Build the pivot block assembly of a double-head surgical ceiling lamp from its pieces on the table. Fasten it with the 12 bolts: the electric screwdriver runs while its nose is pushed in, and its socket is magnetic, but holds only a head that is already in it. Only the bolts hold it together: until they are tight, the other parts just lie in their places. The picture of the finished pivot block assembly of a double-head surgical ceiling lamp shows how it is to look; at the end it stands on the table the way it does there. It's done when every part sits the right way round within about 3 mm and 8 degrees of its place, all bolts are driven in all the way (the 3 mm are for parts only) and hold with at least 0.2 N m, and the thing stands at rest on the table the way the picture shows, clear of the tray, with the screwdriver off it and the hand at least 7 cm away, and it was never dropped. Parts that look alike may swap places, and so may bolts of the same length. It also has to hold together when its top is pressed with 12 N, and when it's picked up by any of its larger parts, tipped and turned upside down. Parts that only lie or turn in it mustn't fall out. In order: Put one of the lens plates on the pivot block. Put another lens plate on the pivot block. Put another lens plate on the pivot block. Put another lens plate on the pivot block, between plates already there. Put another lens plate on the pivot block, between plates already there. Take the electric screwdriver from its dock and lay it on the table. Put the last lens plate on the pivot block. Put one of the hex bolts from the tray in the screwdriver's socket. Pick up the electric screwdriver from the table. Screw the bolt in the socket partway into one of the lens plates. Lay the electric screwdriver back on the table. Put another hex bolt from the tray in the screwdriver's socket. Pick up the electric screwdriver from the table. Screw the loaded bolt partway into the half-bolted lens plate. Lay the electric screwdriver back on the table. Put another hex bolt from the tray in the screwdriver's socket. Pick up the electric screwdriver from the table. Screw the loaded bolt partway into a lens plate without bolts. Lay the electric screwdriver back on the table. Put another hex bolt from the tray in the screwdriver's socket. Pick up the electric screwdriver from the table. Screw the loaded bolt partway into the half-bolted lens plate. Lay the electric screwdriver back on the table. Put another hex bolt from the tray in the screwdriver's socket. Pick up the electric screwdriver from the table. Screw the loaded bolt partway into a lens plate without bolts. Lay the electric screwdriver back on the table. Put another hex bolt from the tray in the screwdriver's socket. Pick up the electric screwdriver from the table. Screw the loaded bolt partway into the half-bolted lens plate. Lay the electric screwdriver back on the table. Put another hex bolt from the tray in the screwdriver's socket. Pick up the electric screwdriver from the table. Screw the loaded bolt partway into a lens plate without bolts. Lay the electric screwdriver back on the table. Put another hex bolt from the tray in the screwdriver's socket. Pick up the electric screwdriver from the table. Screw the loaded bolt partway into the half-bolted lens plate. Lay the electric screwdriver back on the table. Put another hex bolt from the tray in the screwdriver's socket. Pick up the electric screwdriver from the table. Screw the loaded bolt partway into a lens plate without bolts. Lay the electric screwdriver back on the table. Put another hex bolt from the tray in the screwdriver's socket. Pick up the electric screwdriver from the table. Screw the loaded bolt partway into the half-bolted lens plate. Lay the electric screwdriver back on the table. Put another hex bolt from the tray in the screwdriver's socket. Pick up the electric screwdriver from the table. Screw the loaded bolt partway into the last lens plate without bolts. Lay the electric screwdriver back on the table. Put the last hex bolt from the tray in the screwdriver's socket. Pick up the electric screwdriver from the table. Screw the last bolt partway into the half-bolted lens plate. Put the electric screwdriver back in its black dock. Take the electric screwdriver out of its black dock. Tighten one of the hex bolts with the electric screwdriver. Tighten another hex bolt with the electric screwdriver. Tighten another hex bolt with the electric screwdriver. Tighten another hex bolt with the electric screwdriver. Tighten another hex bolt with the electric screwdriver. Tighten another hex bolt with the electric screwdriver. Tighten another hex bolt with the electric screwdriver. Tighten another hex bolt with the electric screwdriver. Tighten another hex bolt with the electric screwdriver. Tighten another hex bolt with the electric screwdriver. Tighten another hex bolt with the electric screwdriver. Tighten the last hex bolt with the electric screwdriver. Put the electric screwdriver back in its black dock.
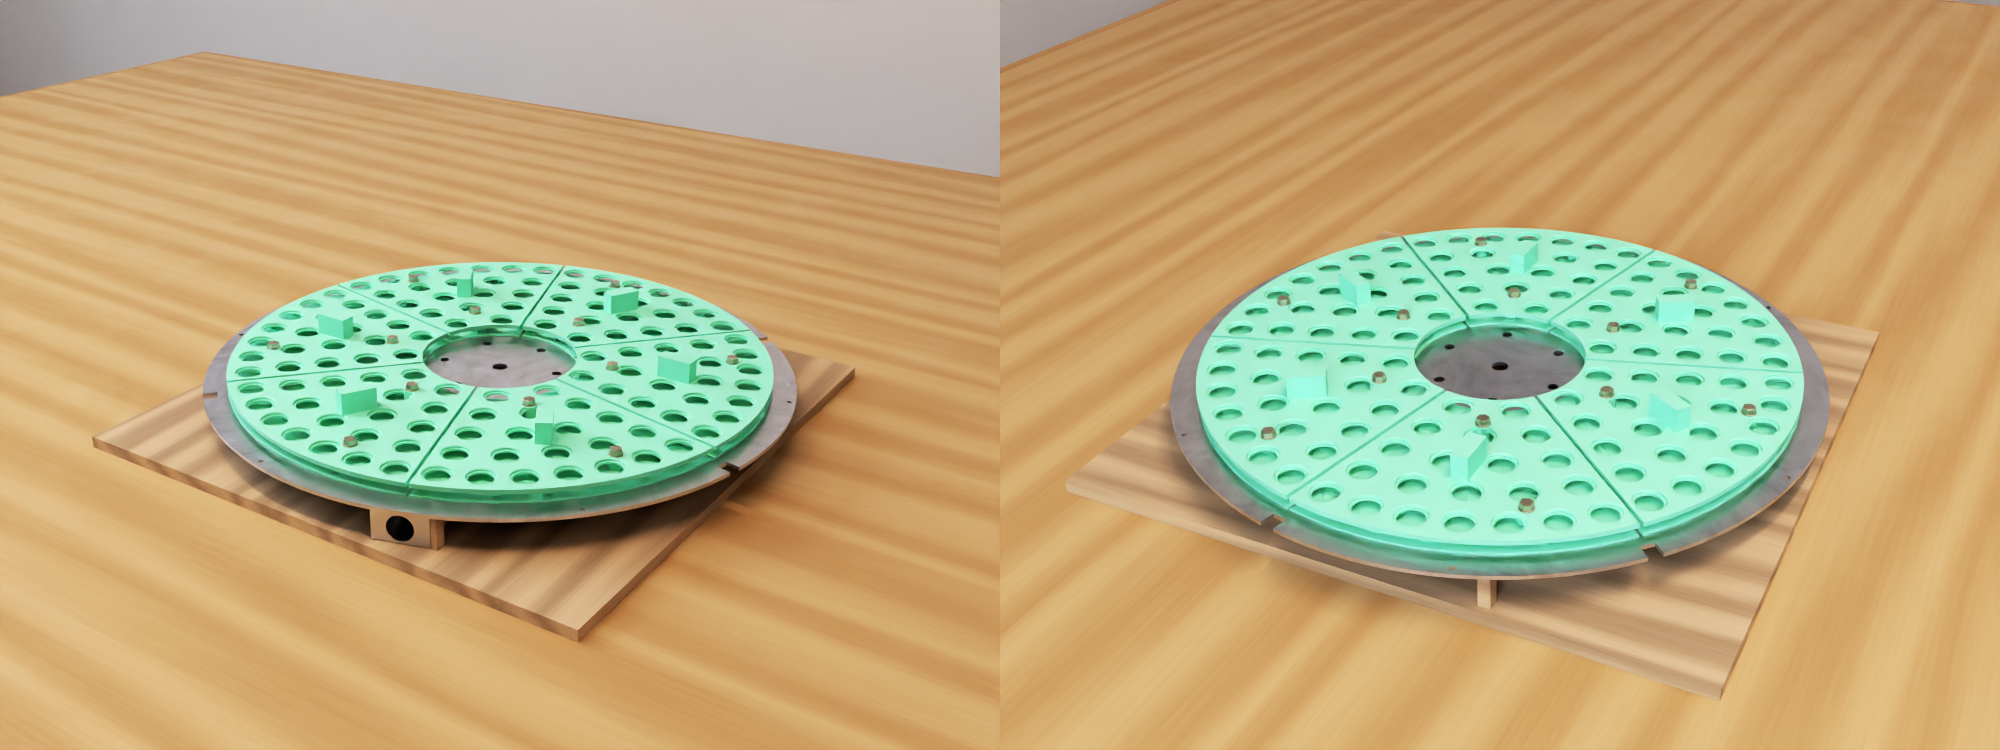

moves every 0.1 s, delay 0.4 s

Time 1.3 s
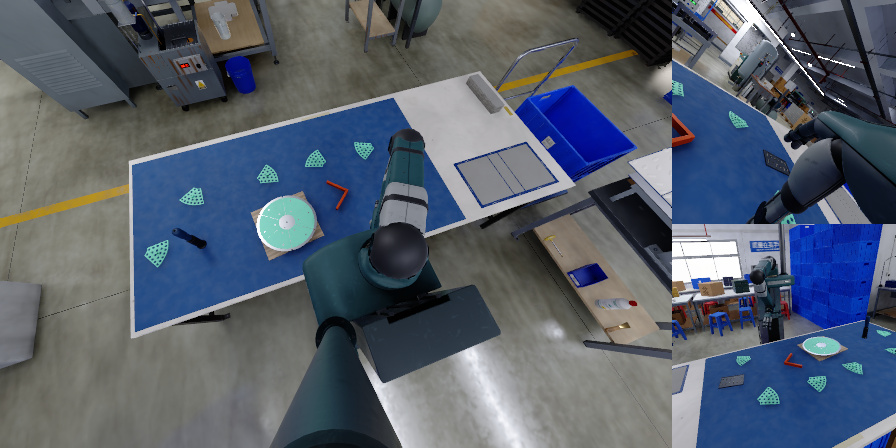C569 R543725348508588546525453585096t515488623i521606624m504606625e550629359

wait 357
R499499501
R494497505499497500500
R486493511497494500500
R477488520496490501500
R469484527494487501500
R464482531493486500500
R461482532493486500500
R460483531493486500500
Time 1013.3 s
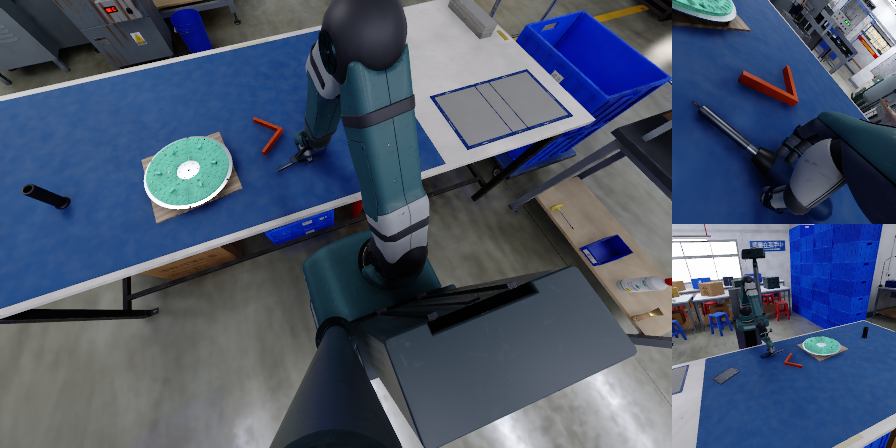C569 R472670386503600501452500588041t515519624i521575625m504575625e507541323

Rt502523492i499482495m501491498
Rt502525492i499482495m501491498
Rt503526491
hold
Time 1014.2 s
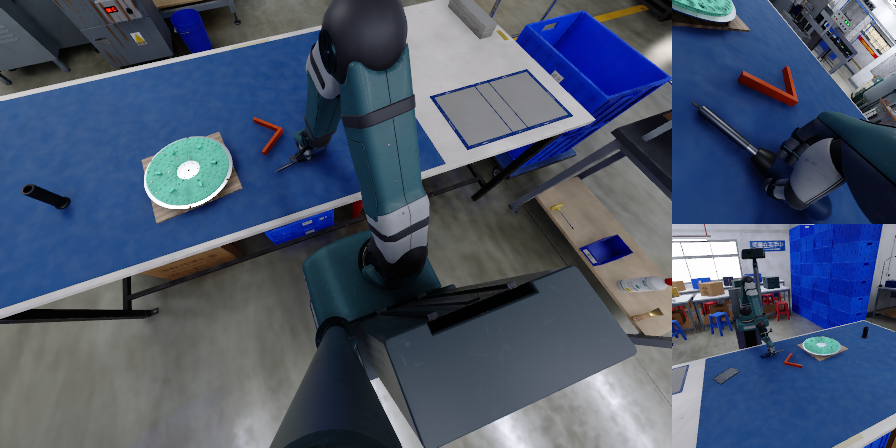C569 R472670386503600501452500588024t516528624i521567625m505568625e507541323

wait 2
R500495500
R500487500
R498477500501499500500
R497470500501498499500
R492468501503495499500
R484469501505492498500t502525491
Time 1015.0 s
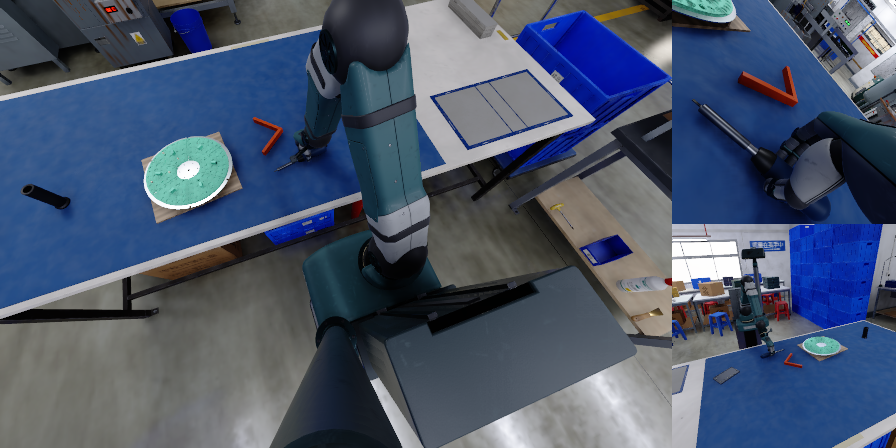C569 R472669386503600501452500588024t516528624i521567625m504568625e508540323

R475472500506489498500
R468475498508486498500m500492497
R463477498510484497500
R462478498511483497500
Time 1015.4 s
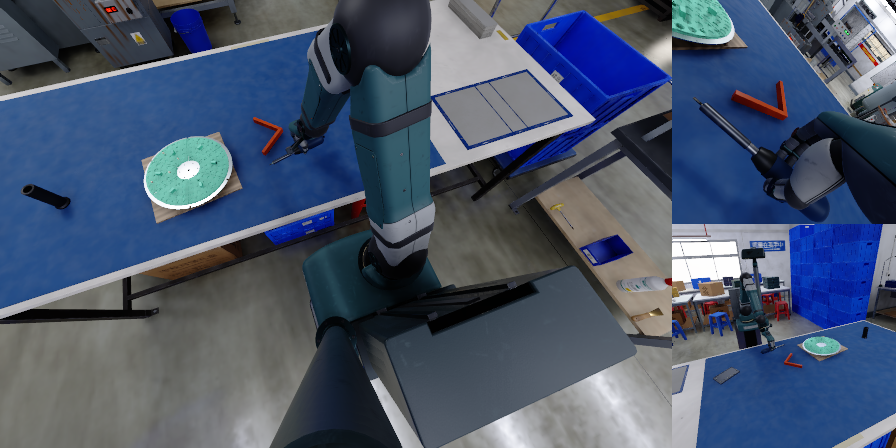C569 R469658386504600504447498585024t516528624i521567625m504568625e511535315

R462480498512483497500i500483495
R462482496513483497500
R463485494514483497500
R463486493514483498500
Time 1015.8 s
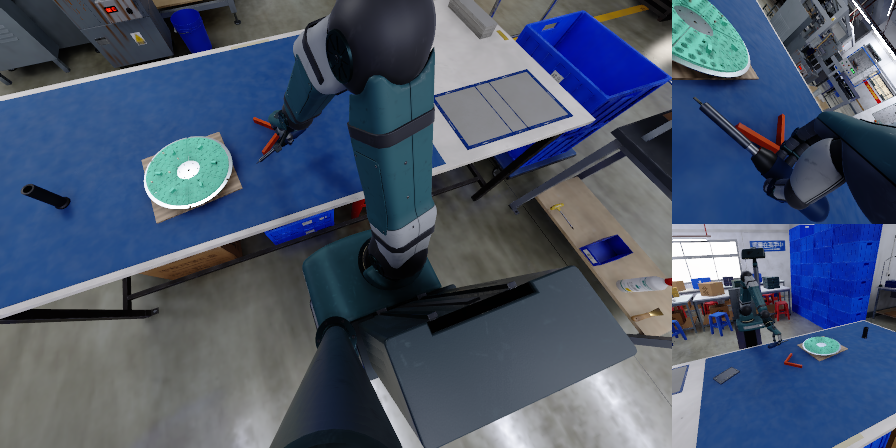C569 R456647387505598517430491571024t516528624i521567625m504568625e510533310

R464487492515483497500t502524492i498484495
R464487491516483497500
R465487490517484498500
R467488489517485498500t502523492
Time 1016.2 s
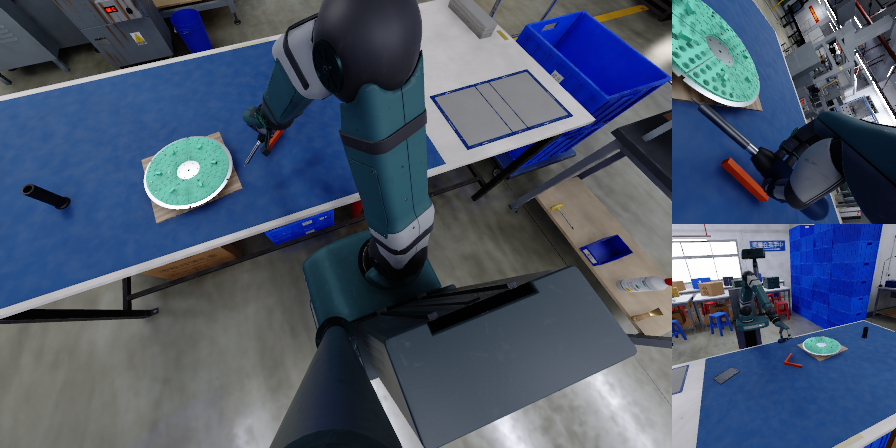C569 R441640386503593537414483549024t516528624i522567625m504568625e507533307

R467489489517485498500
R467490489517486498500m500493497
R467491487517486498500i500485495
R467492485518487498500t501523492
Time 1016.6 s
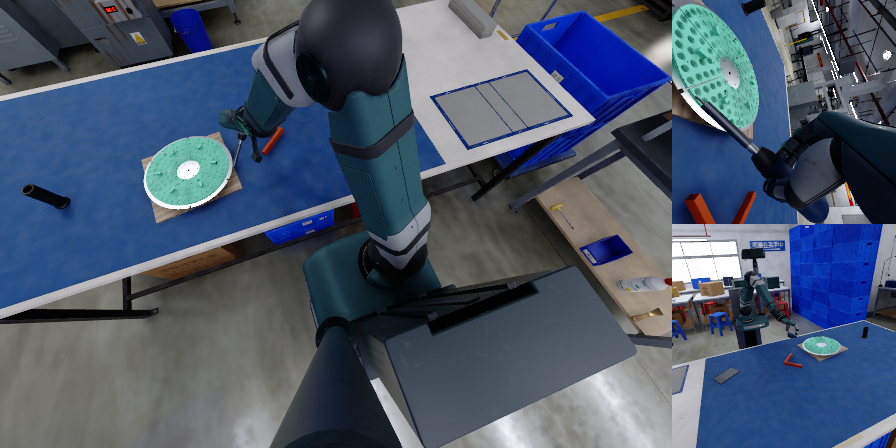C569 R426635384496582557405479523024t516528624i520567625m504567625e503534306

R467492485518487499500
R467493484518488499500i500484495
R466493483518489500500t501524492
R466494482517489500500t501524491
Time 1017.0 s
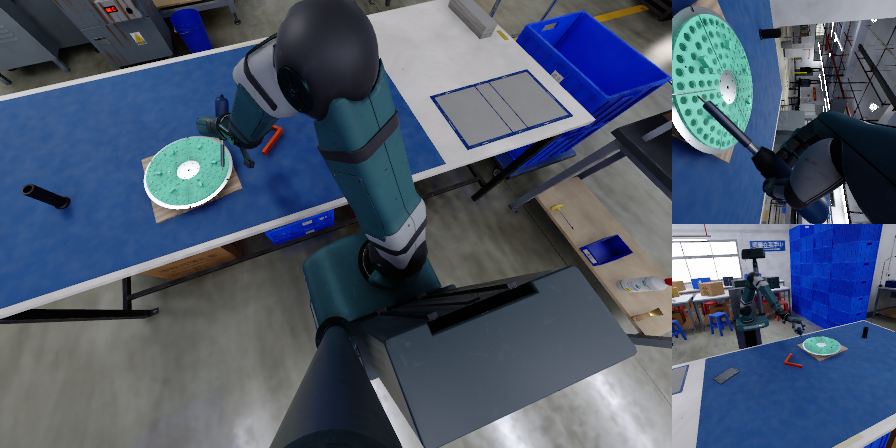C569 R412630380485566574402480497024t517528624i520567625m504567625e498536305

R466494481516490500500
R466494480516490500500
R466495478515491501500m501492497
R465495477514491501500t500525491i499483494
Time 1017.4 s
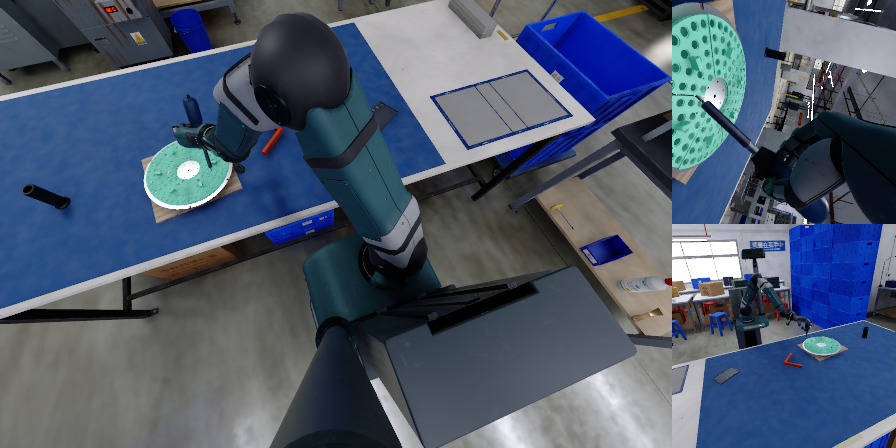C569 R397627375472545585404485476024t517528624i521567625m504567625e491539305

R465495476513492501500
R465496474512492502500
R469500476511493502500t501525491
R474504481509495501500
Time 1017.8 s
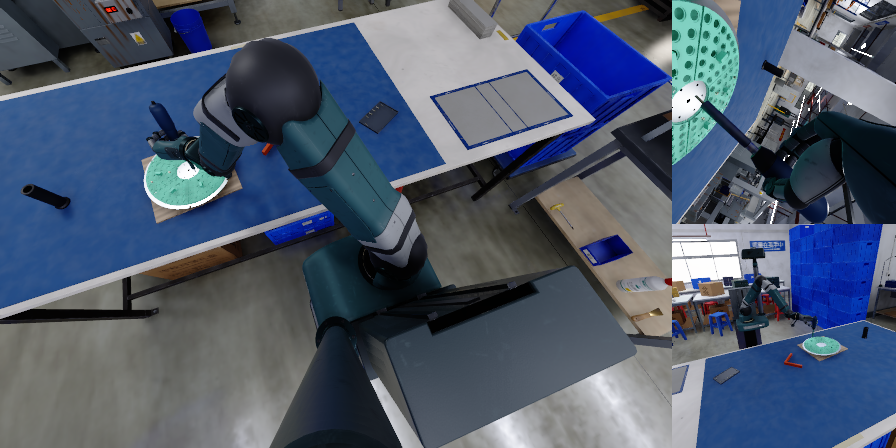C569 R382624367460526588408492461024t517528624i521567625m504567625e483543304

R482510487507496501500
R490516490
R496518494502499501500
R499515498
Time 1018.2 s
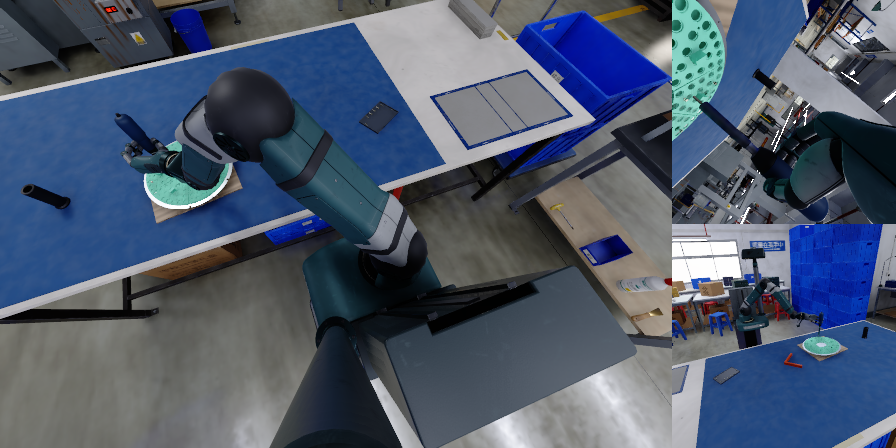C569 R368623358451510587413498451024t516528624i521567625m505567625e475549303

R500510499
hold
hold
hold
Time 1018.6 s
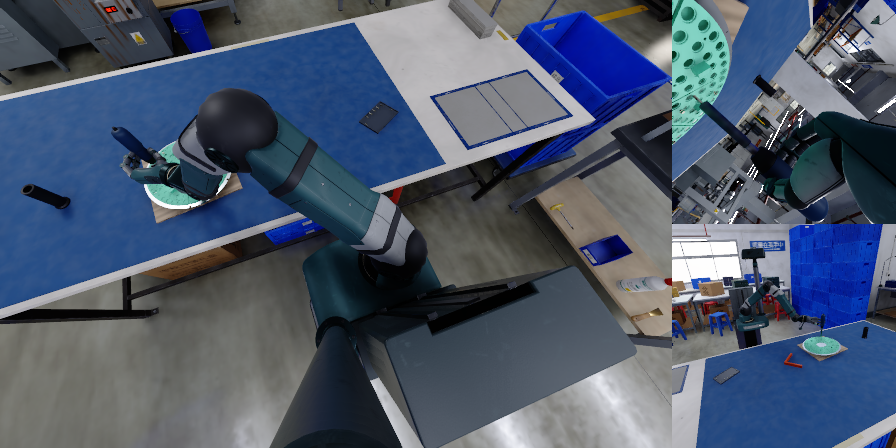C569 R364629355448505586414500448024t516528624i521567625m505567625e470555303

hold
hold
hold
hold
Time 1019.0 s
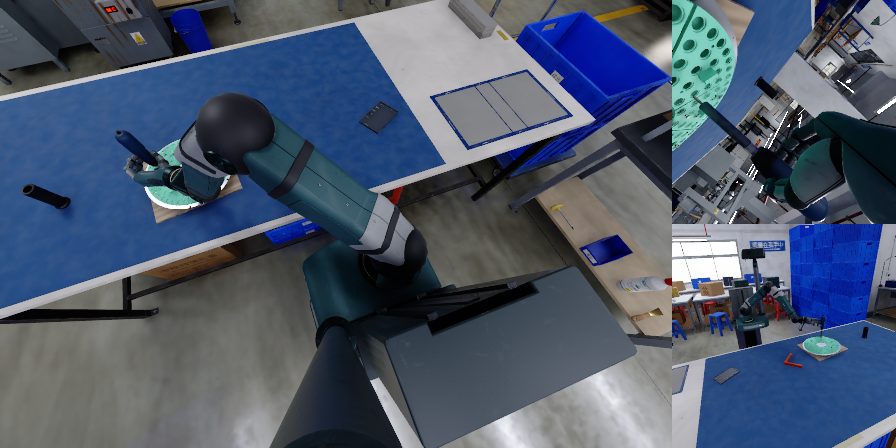C569 R364631355448505586414500448024t516528624i521567625m505567625e468557303

hold
hold
hold
hold
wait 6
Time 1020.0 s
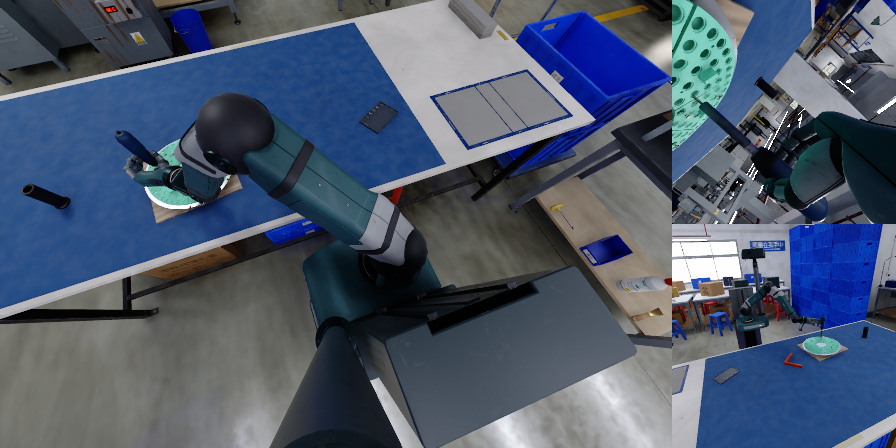C569 R364631354448505586414500448024t516528624i521567625m505567625e468557303

hold
hold
hold
hold
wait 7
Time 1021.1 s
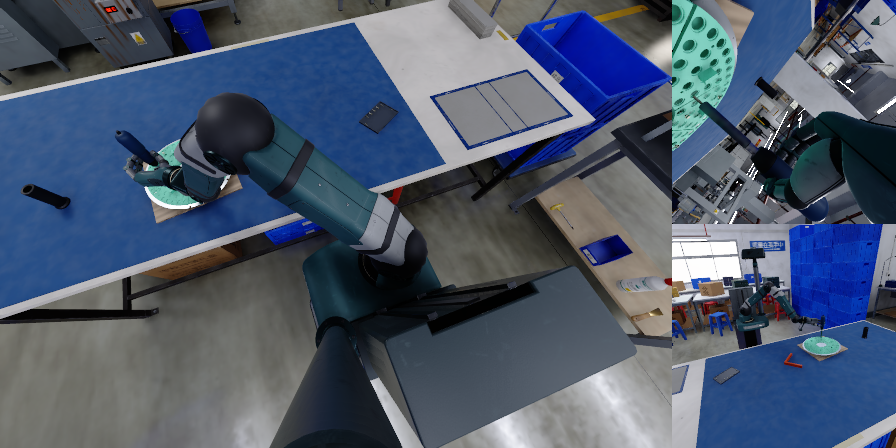C569 R364631354448505586414500448024t516528624i521567625m505567625e468557303

hold
hold
hold
hold
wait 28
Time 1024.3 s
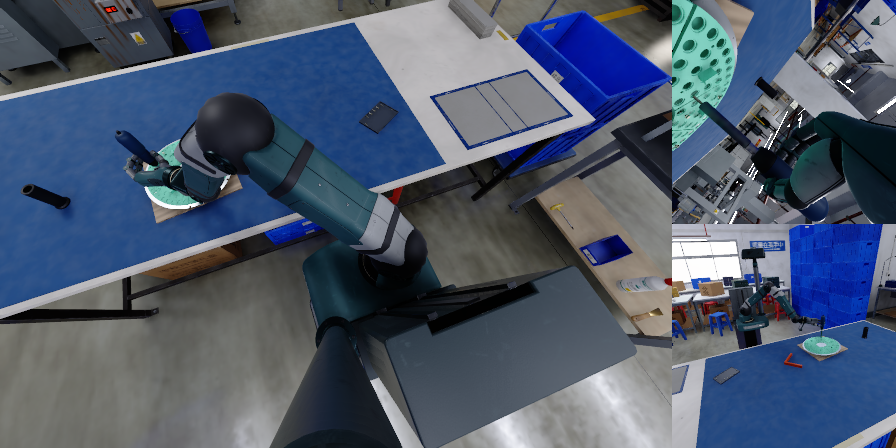C569 R364631354448505586414500448024t516528624i521567625m505567625e468557303

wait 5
Rt502526491
hold
hold
hold
Rt501525491i499483495
hold
hold
hold
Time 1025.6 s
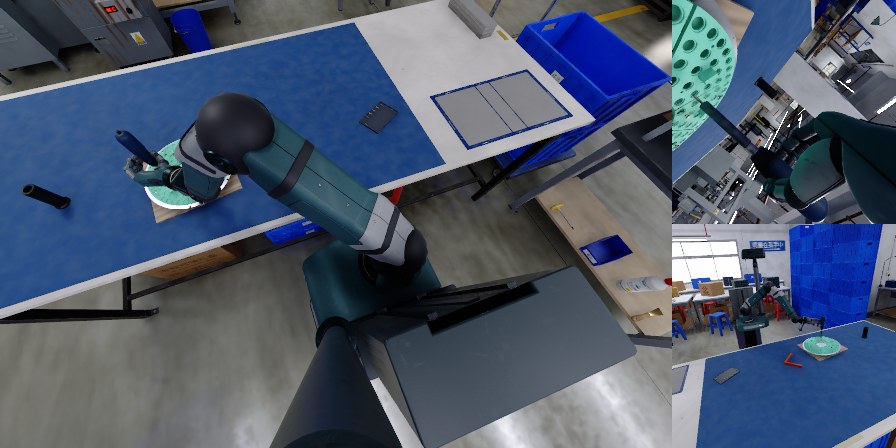C569 R364631354448505586414500448024t516528624i521567625m505567625e468557303

hold
Rt501524491
Ri500484494
Ri500484495
hold
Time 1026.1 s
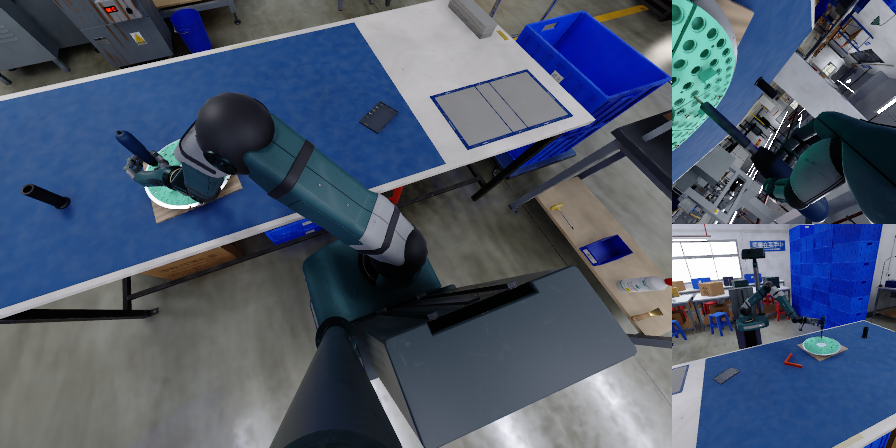C569 R364631354448505586414500448024t516528624i521567625m505567625e468557303

Rt501525491
hold
hold
hold
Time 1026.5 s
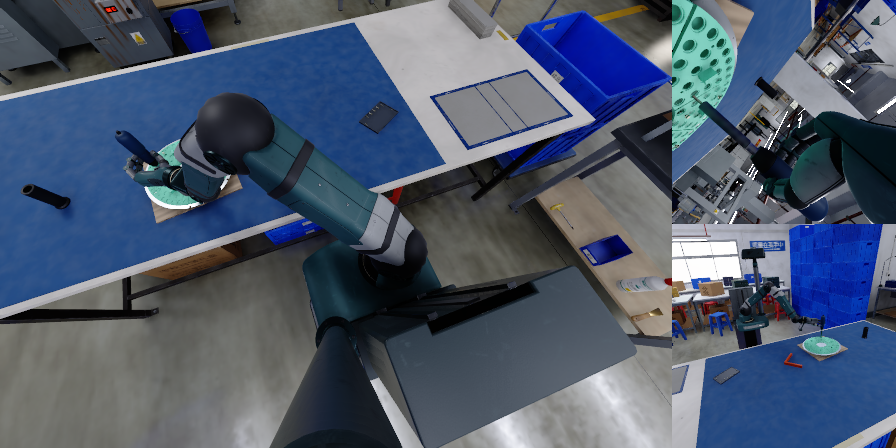C569 R364631354448505586414500448024t516528624i522567625m505567625e468557303

hold
hold
hold
hold
hold
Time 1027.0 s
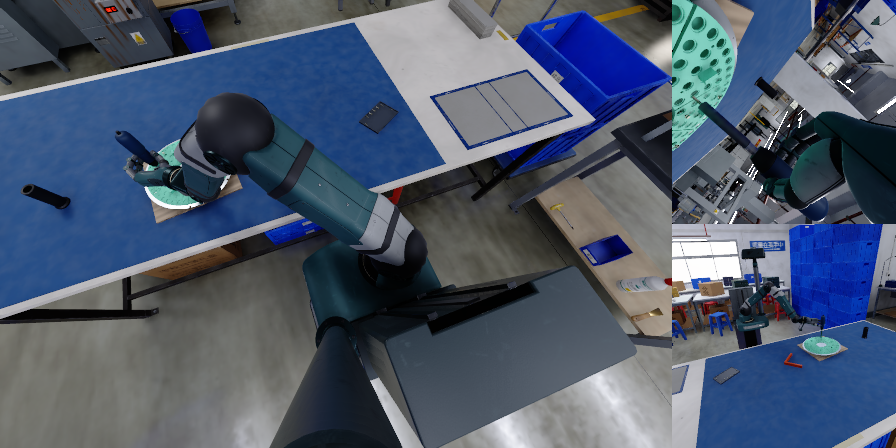C569 R364631354448505586414500448024t516528624i522567625m505568625e468557303

hold
hold
Rt502524491
hold
hold
Rt501525491
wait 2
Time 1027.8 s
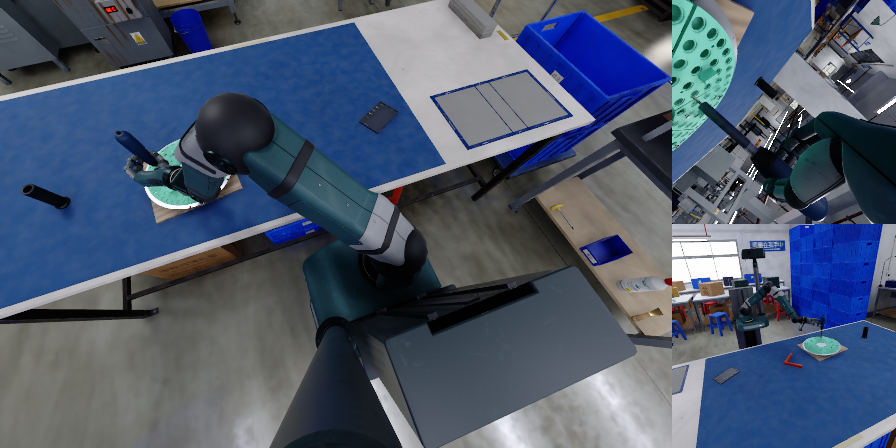C569 R364631354448505586414500448024t516528624i522567625m505568625e468557303

Rt501524491
hold
hold
hold
hold
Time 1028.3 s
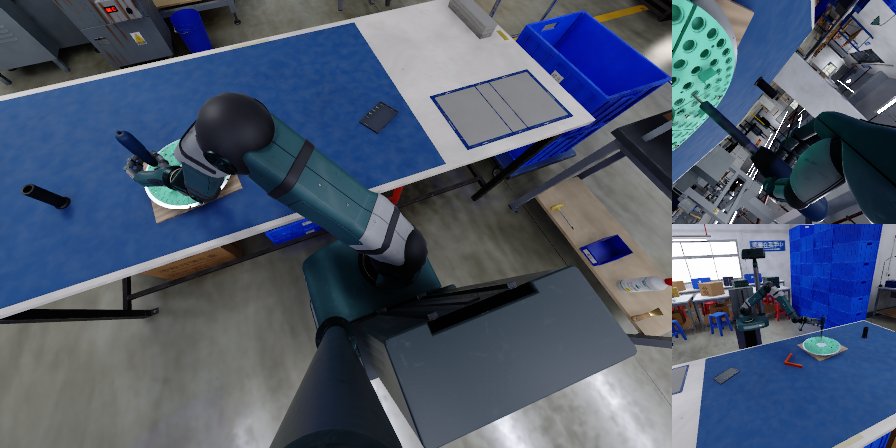C569 R364631354448505586414500448024t517528624i522567625m505568625e468557303

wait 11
Ri498483494
hold
hold
Rt501525491
Ri500482494
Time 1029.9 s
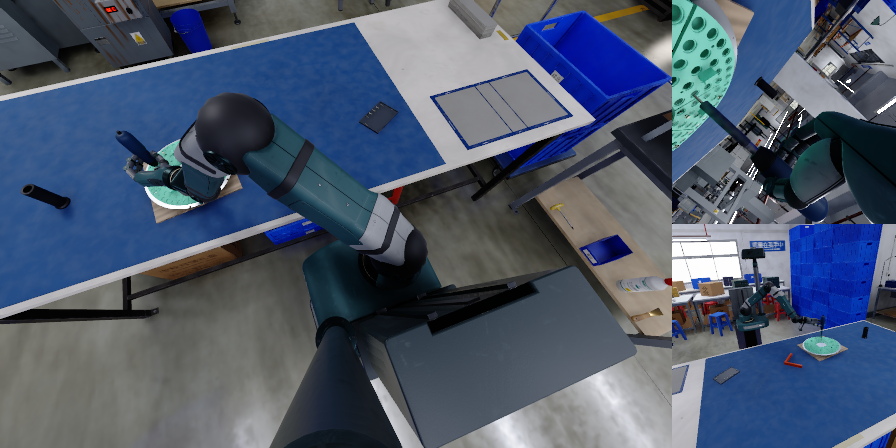C569 R364631354448505586414500448024t517528624i522567625m505568625e468557303

hold
hold
hold
hold
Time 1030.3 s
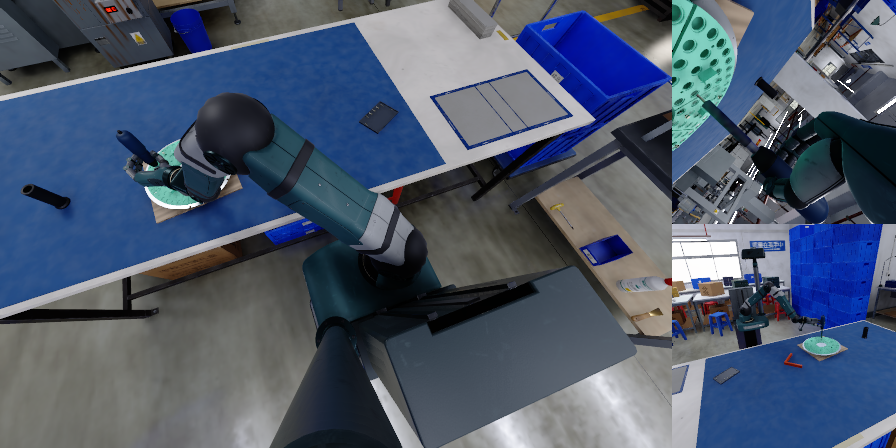C569 R364631354448505586414500448024t517528624i521567625m505567625e468557303

Ri499483494
hold
Rt500525491
hold
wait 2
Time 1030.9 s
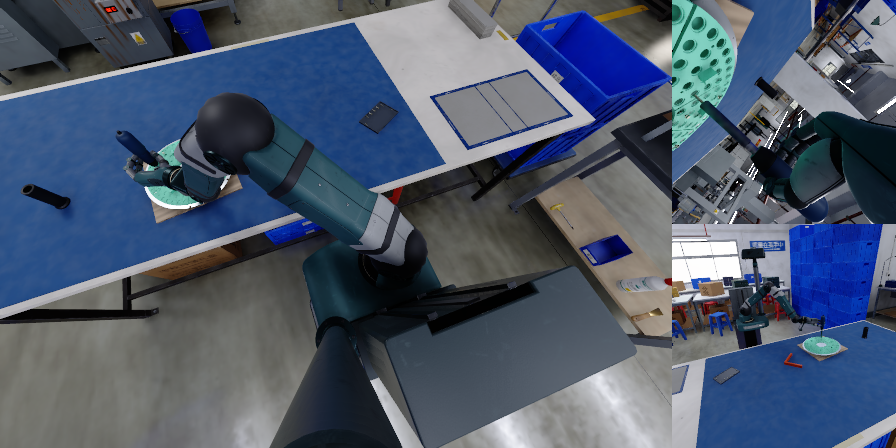C569 R364631354448505586414500448024t517528624i522567625m505567625e468557303

Rt501526490
hold
hold
hold
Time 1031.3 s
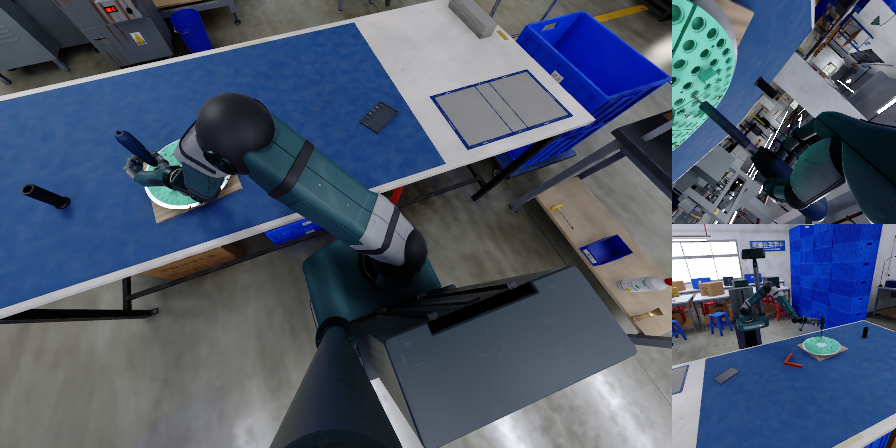C569 R364631354448505586414500448024t516528624i522567625m505568625e468557303

hold
hold
hold
hold
hold
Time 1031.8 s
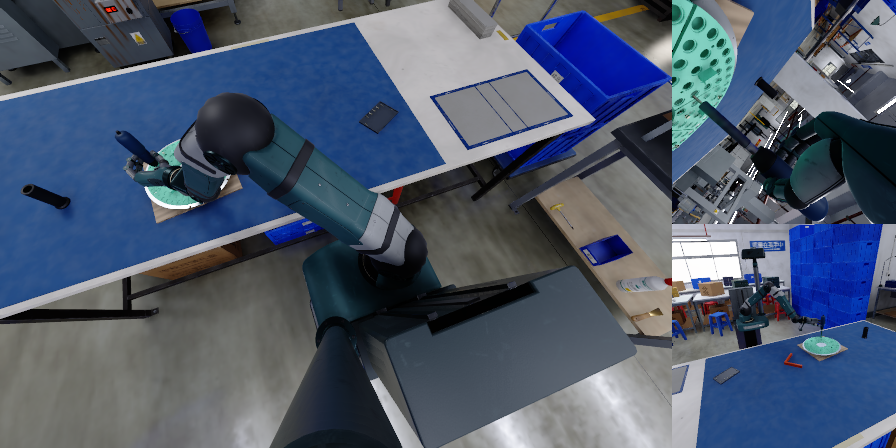C569 R364631354448505586414500448024t516528624i522567625m505568625e468557303

hold
hold
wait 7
R501500500
R501501500501500501500
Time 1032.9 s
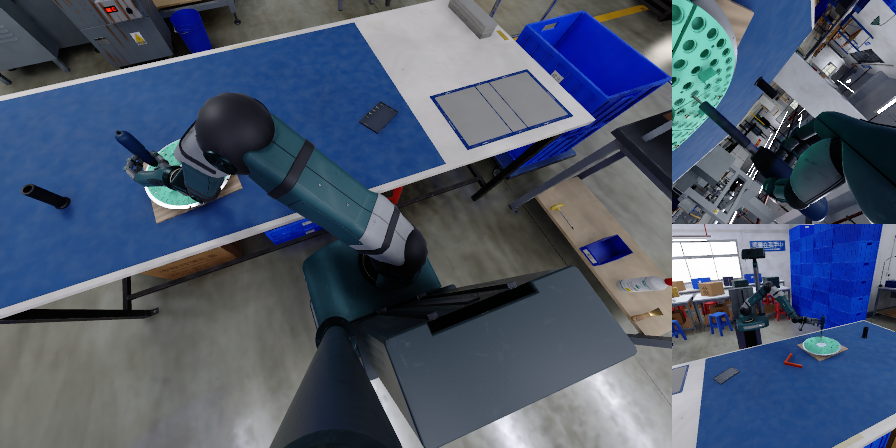C569 R364631354448505586414500448024t516528624i522567625m505568625e468557303

R501502500502500501500
R500502500503500502500
R500502500503500502500
R500503500503500502500
R500503500
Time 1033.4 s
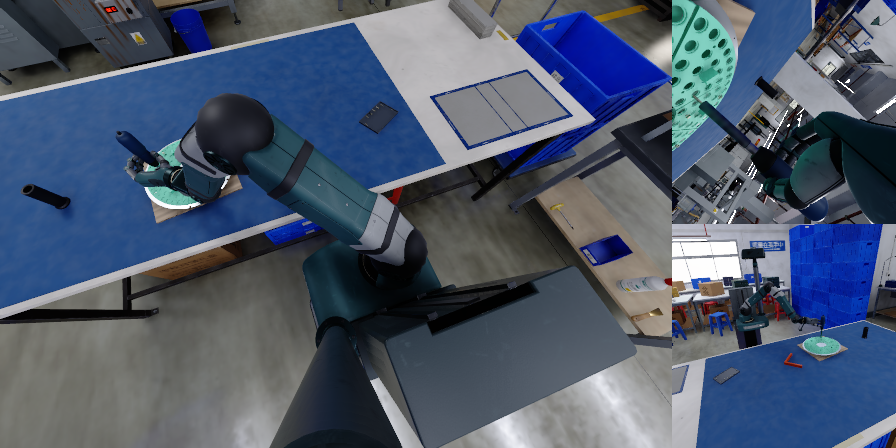C569 R364632355448504586414500448024t516528624i522567625m505568625e468557303

R500504500501500501500
R500504500
hold
hold
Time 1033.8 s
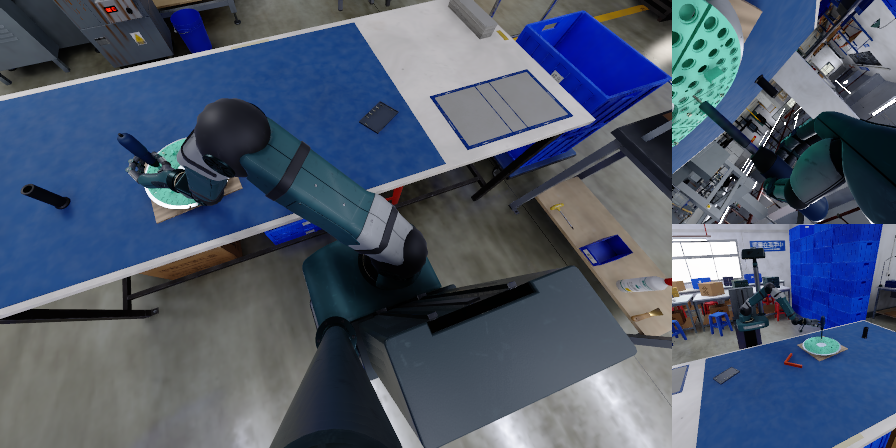C569 R364633355448499586414500448024t516528624i522567625m505568625e466559304

hold
hold
Rt502526490
hold
